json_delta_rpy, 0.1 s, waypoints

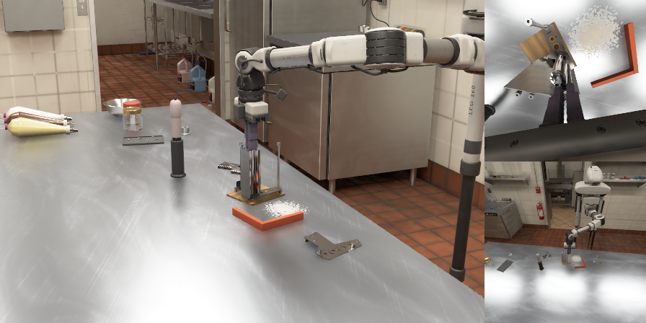R 800 -220 163, 0 0 -100, -8 100 0, 6. Base. Camera 1420 1350 648, -34 -89 -30, -93 36 -1

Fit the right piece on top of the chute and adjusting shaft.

{"arm": {"position": {"x": -0.1, "y": 2.2, "z": -1.0}, "rotation": {"roll": 0.1, "pitch": 0.0, "yaw": 0.0}, "grip": 0.00}, "base": {"forward": -0.3, "left": 0.5, "turn_left": 0.0}}
